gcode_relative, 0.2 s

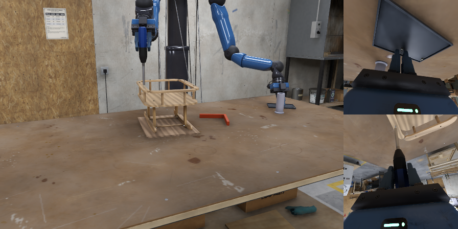R 791 -383 358, 61 -14 -78, 22 97 0, 36. L 555 439 20, 42 -5 -90, 12 99 0, 10. Base. Camera 1982 -561 406, -94 23 -26, 24 97 0

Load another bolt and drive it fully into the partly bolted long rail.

T1 G91 G1 X-0.9 Y1.1 Z2.0 A0.0 B0.0 C0.0 S0.3
T2 G91 G1 X0.0 Y0.0 Z0.0 A0.0 B0.0 C0.0 S10.0
